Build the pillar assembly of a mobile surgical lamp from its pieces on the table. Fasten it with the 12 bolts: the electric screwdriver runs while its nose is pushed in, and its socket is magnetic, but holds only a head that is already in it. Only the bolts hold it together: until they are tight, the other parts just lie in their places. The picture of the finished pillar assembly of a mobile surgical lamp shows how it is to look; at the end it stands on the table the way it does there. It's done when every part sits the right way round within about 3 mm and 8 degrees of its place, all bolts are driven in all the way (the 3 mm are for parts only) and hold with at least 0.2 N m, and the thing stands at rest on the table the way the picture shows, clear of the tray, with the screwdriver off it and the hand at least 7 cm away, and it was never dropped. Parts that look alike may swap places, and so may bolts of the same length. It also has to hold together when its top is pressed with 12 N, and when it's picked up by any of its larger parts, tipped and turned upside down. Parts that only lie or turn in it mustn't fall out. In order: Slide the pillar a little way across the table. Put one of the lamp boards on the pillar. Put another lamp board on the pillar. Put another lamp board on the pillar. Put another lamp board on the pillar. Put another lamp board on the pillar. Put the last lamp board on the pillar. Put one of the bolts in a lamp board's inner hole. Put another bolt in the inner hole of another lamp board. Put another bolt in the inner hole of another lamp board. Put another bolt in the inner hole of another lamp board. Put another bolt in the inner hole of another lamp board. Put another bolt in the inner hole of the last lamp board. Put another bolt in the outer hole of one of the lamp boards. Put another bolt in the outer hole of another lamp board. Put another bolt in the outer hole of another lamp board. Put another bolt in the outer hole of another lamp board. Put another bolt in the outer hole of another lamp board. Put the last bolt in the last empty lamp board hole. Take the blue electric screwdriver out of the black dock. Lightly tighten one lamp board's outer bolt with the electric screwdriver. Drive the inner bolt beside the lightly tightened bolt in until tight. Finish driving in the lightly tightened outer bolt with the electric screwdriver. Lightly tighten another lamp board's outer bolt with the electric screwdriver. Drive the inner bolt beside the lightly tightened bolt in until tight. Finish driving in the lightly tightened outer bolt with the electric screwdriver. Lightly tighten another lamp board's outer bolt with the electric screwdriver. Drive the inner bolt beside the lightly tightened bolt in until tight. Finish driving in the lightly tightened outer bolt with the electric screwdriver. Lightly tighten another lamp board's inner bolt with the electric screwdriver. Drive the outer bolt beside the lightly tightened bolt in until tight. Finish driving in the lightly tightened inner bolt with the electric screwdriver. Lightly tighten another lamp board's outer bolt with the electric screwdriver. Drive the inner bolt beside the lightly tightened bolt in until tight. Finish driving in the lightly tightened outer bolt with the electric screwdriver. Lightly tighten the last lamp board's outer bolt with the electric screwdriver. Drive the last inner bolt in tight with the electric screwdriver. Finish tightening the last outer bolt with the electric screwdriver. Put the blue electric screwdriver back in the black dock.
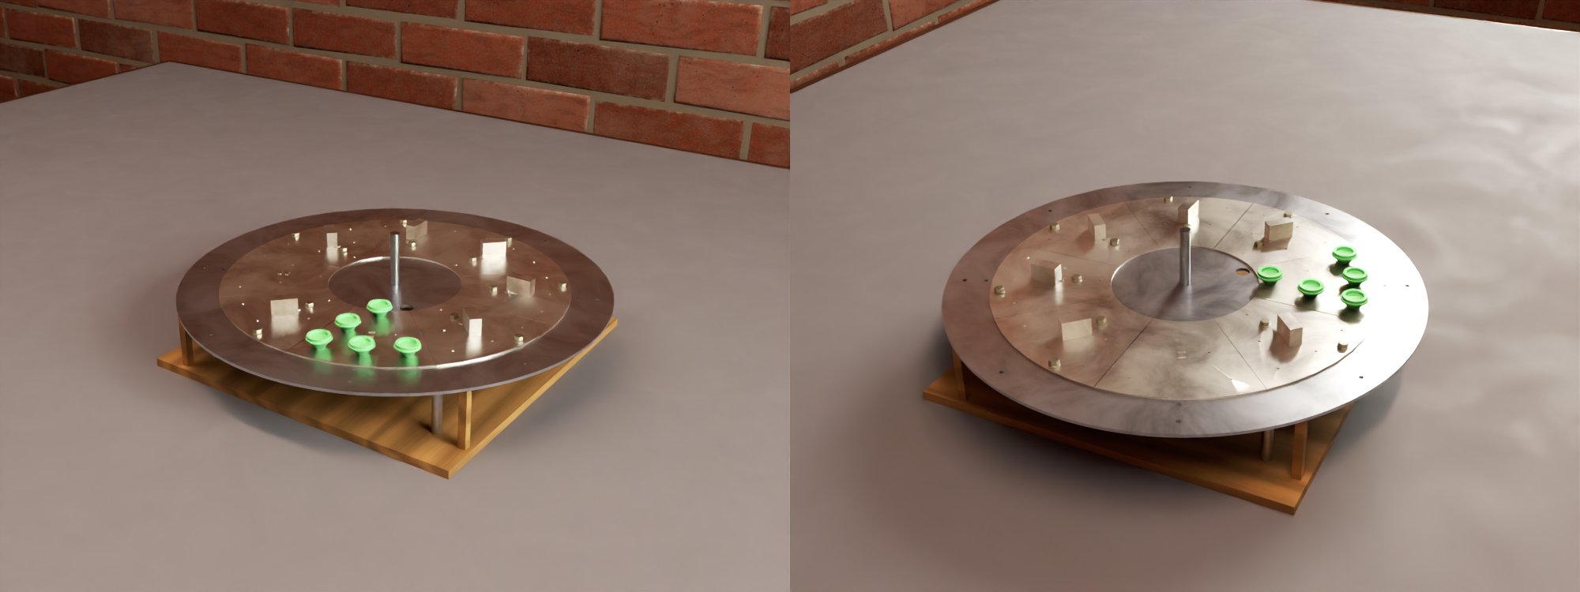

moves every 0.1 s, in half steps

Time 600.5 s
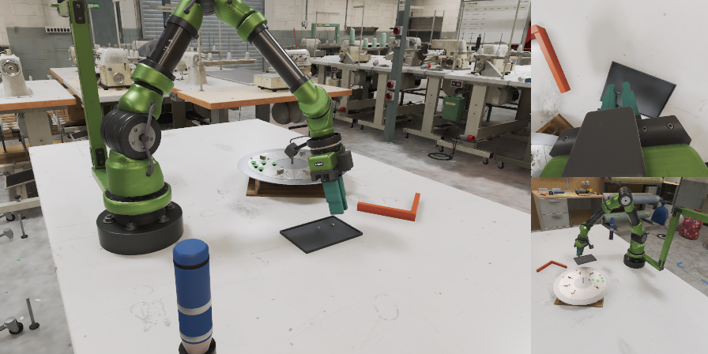C520 R544585437528595486456500410013e472478458

R508496503488474479500
R508498503489474478500
R507502501488472479500
R506502499487472478500
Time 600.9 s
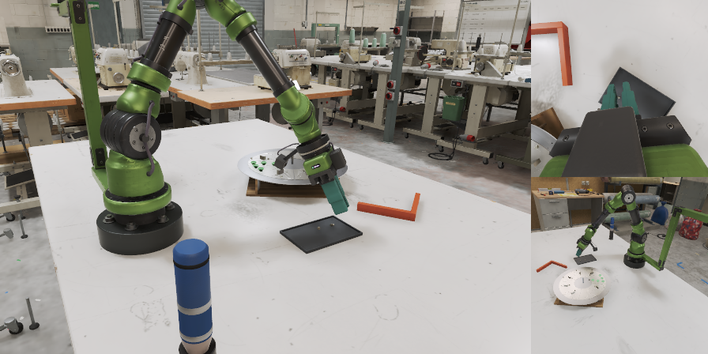C520 R546585438545588485475497403013e470476456

R506502499488472479500
R505502496489472481500
R503504496489470481500
R502504499491468482500
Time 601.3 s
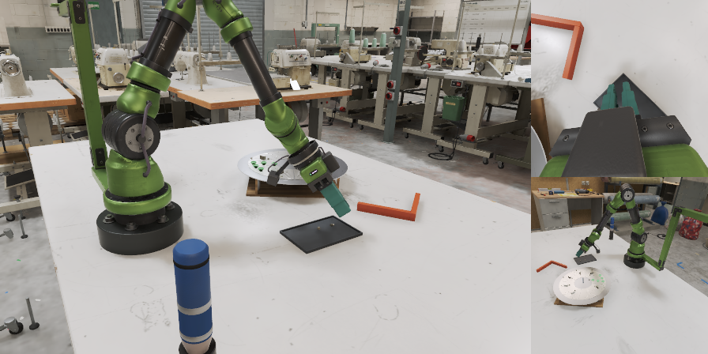C520 R546586437561579489496489401013e471474451

R501502502495468485500
R501498506500468487500
R501498511503466488500
R499498512505464488500
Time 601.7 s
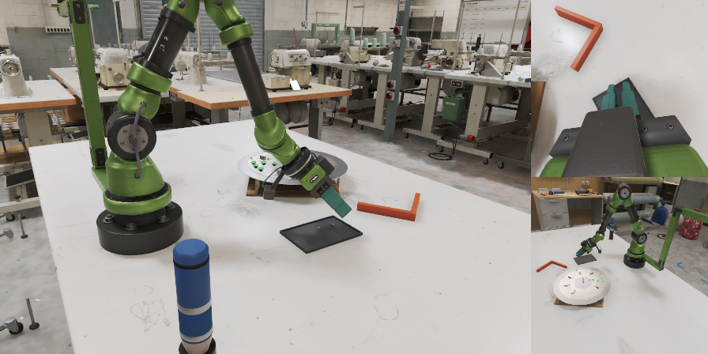C520 R547585438570571504519487403013e475474442

R497498512509464491500
R497498512510466493500
R497502512511464495500
R494504510512464497500
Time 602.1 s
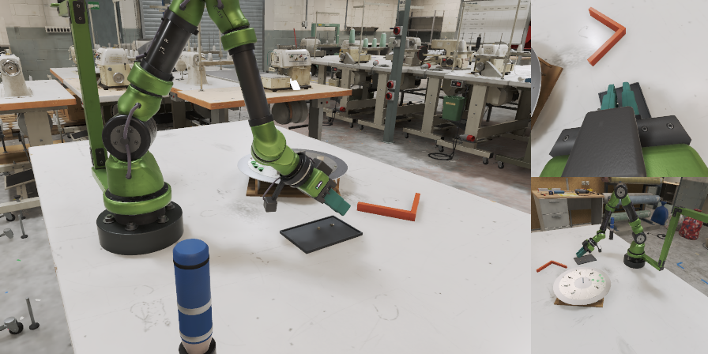C520 R546585441570566528544492411013e479475433

R489504505511466499500
R487506504509468500500
R486508503509472500500
R486506503507480501500
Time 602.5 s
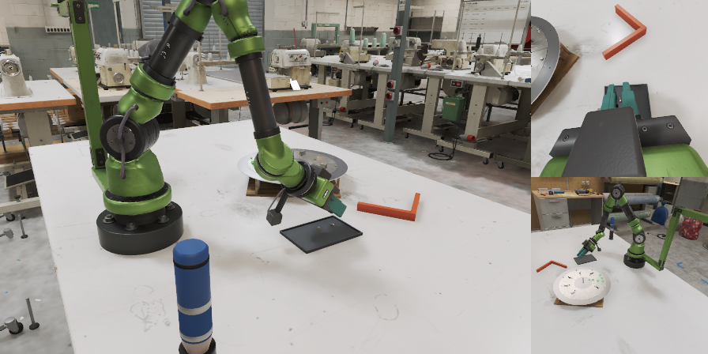C520 R544587442561563549564498423013e483478425

R489504501504488500500
hold
hold
hold
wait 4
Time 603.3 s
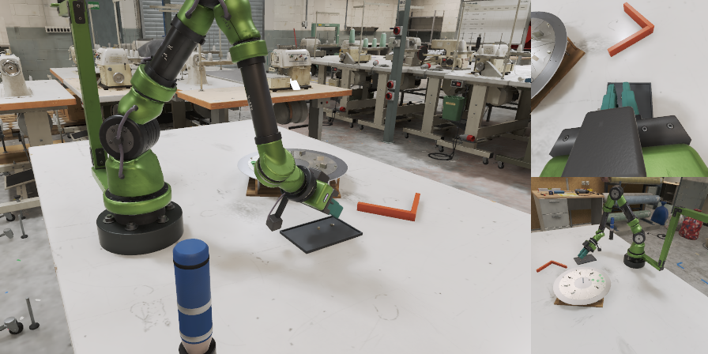C520 R542587442558562553568500426013e484479424

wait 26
R500504500
R500508500
R501514502
R503520501
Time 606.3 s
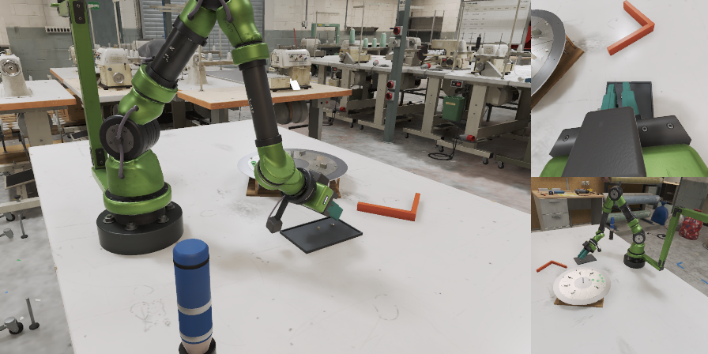C520 R542589442558562553568500426013e486480424

R503522501
R502518499
R500512500
R500506500
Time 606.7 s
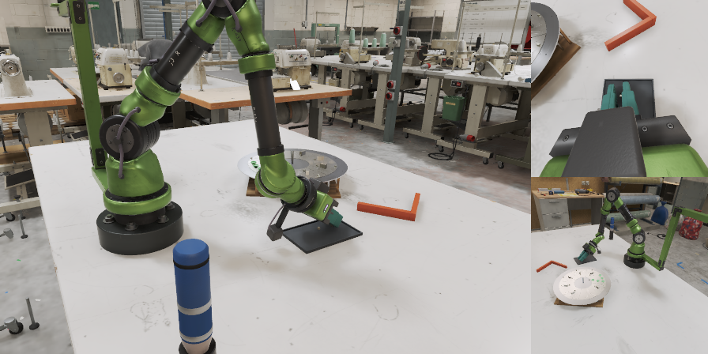C520 R543593442558562553568500427013e490483423

R500504500
hold
R500502500
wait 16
R500502500500498500487
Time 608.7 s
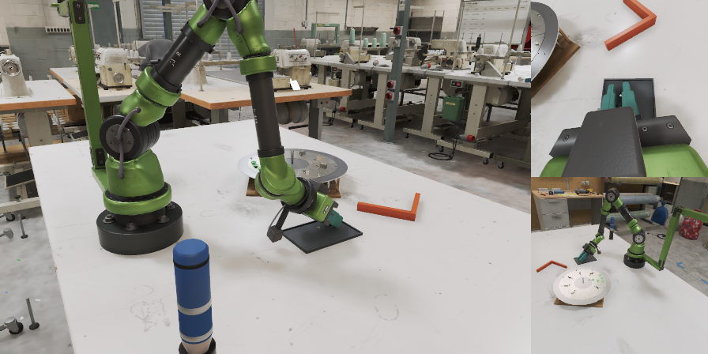C520 R543593442558561553568500427013e490484423

hold
hold
hold
hold
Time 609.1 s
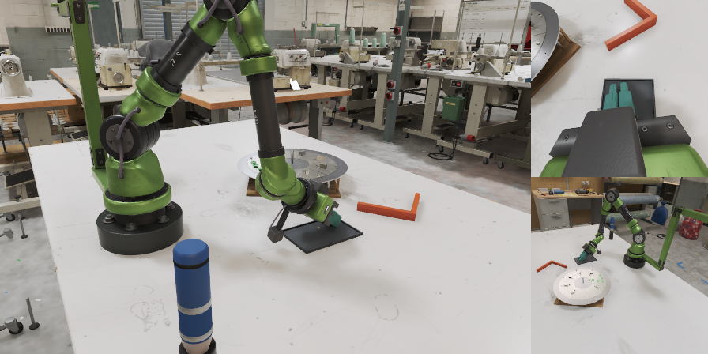C520 R543593442558561554569500427006e490484423

hold
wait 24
R500498500
R500494500
R500488500
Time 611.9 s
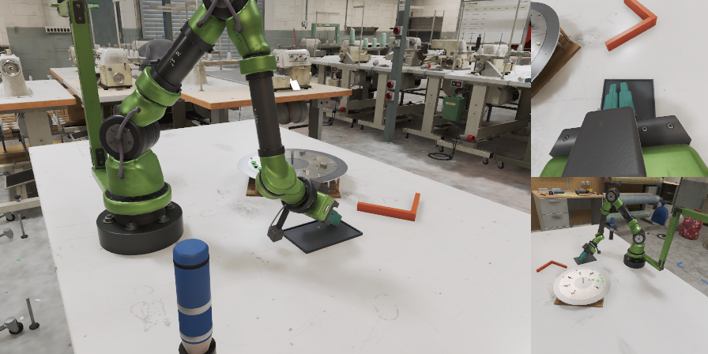C520 R543593442558561554568500427006e490483423

R500482500
R504478507499502503500
R510474515497504504500
R516476528494508505500
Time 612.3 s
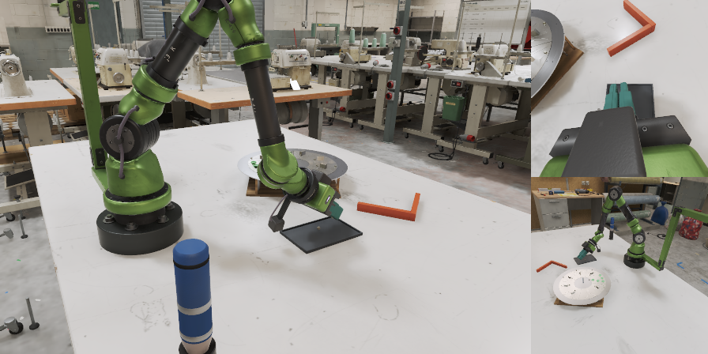C520 R544588444558563552567500426006e485480425

R521478539490512507500
R523480551488514508500
R520482559489516510500
R516482564490518512500
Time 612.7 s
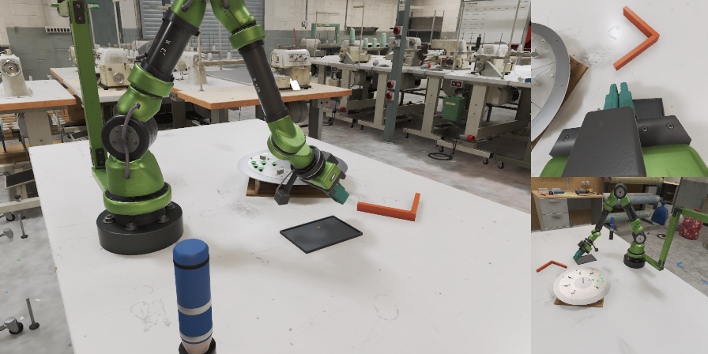C520 R548584455558570541559498420006e478475433

R514482565490518512500
R513482567490518512500
R512482565490520512500
R508482567492520511500
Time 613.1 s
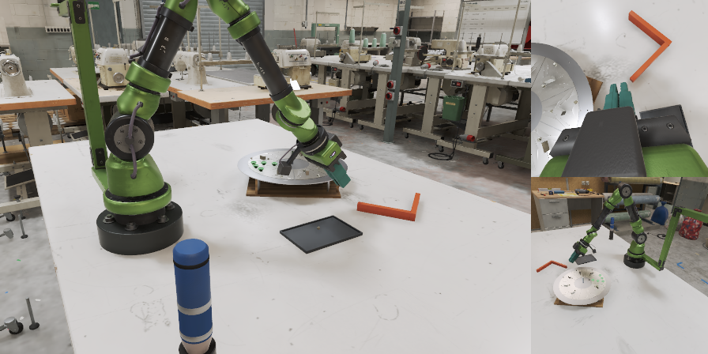C520 R551580467557577529549497413006e473473441

R507480568495520512500
R504480567495520512500
R501478566493520512500
R498478568494520514500
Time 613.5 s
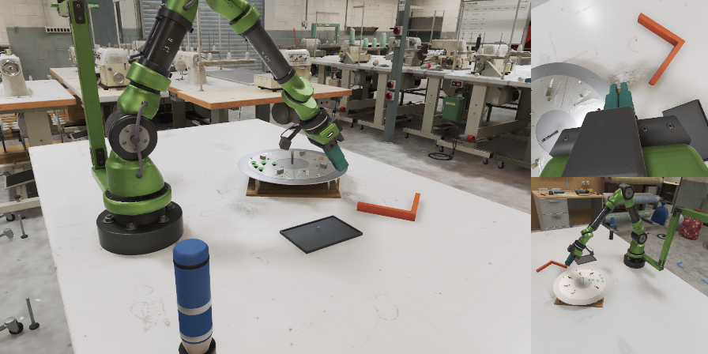C520 R552575484552584515534496406006e472474448

R492478571496518515500
R483480575497518517500
R473486580497518521500
R466490586498516523500
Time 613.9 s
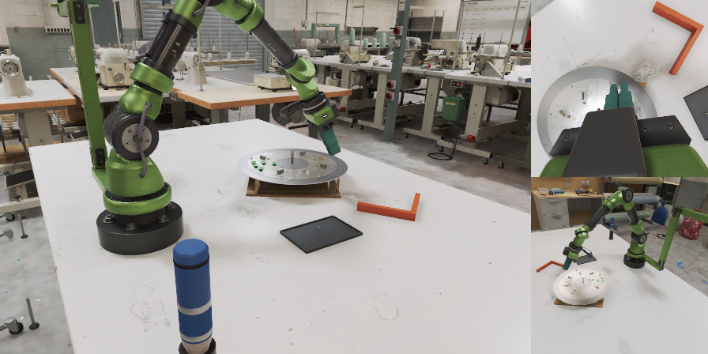C520 R549571501542591506521497402006e474477455

R464492586499514525500
R463498589500514527500
R463506589500514527500
R463514587501512529500
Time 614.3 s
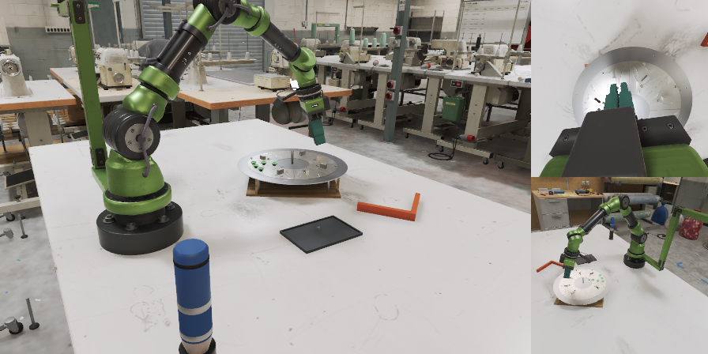C520 R541571520524597502511499401006e479485465

R464522585501512529500e535566554
R468528576499512525500
R472530565499512521500
R481524547501508515500
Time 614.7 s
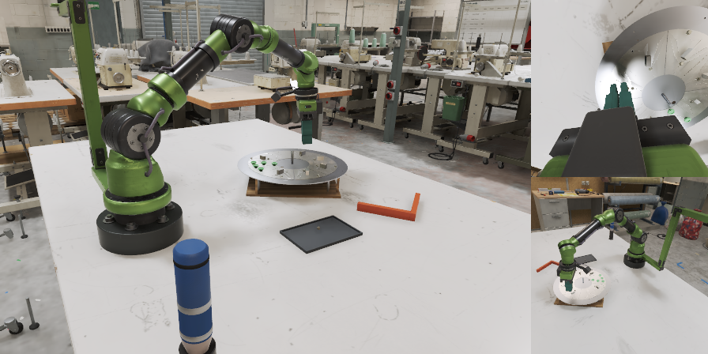C520 R533576537505600499502499400006e485500477

R488516530503504510500
R494508514500502504500
hold
R500500500500502500500
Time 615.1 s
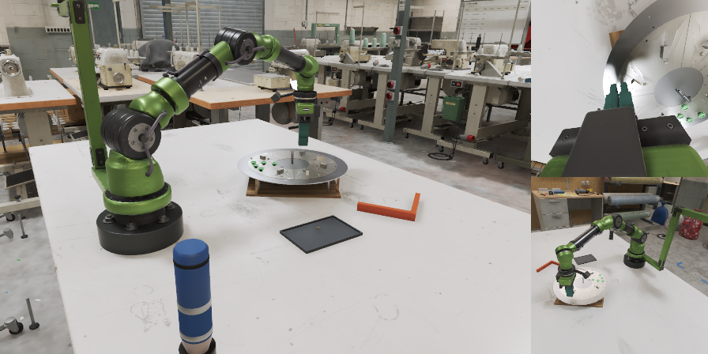C520 R531579541500600500500500400006e486505480

hold
R500500500
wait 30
R502504499
R503508501
